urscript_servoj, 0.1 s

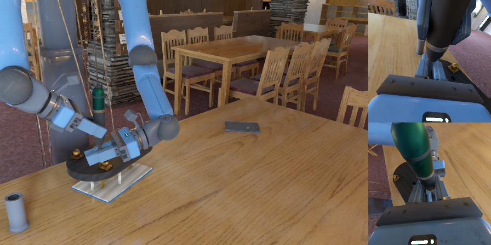R joints 10 14 95 56 -105 107, 526 -111 221, 7 80 -60, 99 -13 -6, 30. L joints -16 29 42 77 -82 77, 516 -133 140, -20 -95 -24, -98 19 6, 14. Torso joints 724. Base. Camera 1291 -403 573, -74 55 -38, 58 81 3
servoj([0.1680, 0.2456, 1.6642, 0.9746, -1.8330, 1.8756]) # right
rq_move(175) # right
servoj([-0.2795, 0.5110, 0.7400, 1.3470, -1.4261, 1.3361]) # left
rq_move(217) # left
set_torso([0.724])
set_base([0.000, 0.000, 0.0000])

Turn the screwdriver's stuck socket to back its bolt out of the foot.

servoj([0.1647, 0.2285, 1.6840, 0.9727, -1.8106, 1.8658]) # right
rq_move(254) # right
servoj([-0.2762, 0.4326, 0.8657, 1.3631, -1.3651, 1.3909]) # left
rq_move(254) # left
set_base([0.000, 0.000, -0.0003])
